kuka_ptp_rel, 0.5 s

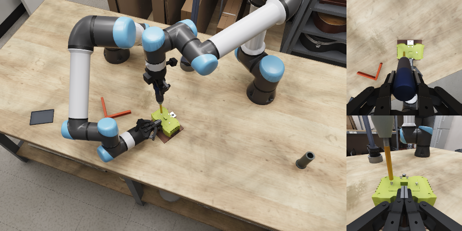R joints 14 46 80 53 47 12, 454 -12 84, -84 49 -21, 50 86 0, 0. L joints 38 6 92 98 90 8, 394 -14 286, -1 1 -100, 50 87 0, 35. Camera 1012 281 1221, -47 -18 -86, -34 94 -1

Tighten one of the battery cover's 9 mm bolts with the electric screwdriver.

L: PTP_REL {A1 0.00, A2 0.04, A3 0.11, A4 0.15, A5 0.00, A6 -0.02}
L: GRIP(24.9)
